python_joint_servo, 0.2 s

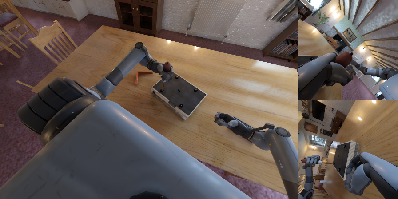R joints 10 52 -25 88 131 -70 21, 446 -167 110, -50 86 8, 72 47 -52, 0, tips 17 39 107, 24 50 109, 6 44 72, -13 41 65. L joints 8 35 -1 100 129 -94 16, 410 142 256, -77 -64 2, -64 77 -1, 0, tips 37 -58 105, 24 -37 70, 6 -36 70, -12 -32 64. Torso joints 675. Base. Head 35 62. Camera 103 37 650, 38 27 -88, 57 -82 0
right.servo_j([0.176, 0.907, -0.430, 1.533, 2.288, -1.219, 0.371])
right.gripper.move(0.000)
right.move_thumb(0.017, 0.039, 0.107)
right.move_index(0.024, 0.050, 0.109)
right.move_middle(0.006, 0.044, 0.072)
right.move_ring(-0.013, 0.041, 0.065)
left.servo_j([0.138, 0.604, -0.011, 1.747, 2.244, -1.634, 0.274])
left.gripper.move(0.000)
left.move_thumb(0.037, -0.058, 0.105)
left.move_index(0.024, -0.037, 0.070)
left.move_middle(0.006, -0.036, 0.070)
left.move_ring(-0.012, -0.032, 0.064)
torso.move(0.675)
base.move(0.000, 0.000, 0.000)
head.move(0.611, 1.086)

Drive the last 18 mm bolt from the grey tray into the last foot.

right.move_index(0.024, 0.049, 0.109)
left.servo_j([0.142, 0.604, -0.013, 1.747, 2.239, -1.633, 0.271])
left.move_thumb(0.037, -0.060, 0.104)
left.move_index(0.024, -0.046, 0.056)
left.move_middle(0.008, -0.044, 0.058)
left.move_ring(-0.012, -0.042, 0.055)
head.move(0.609, 1.086)
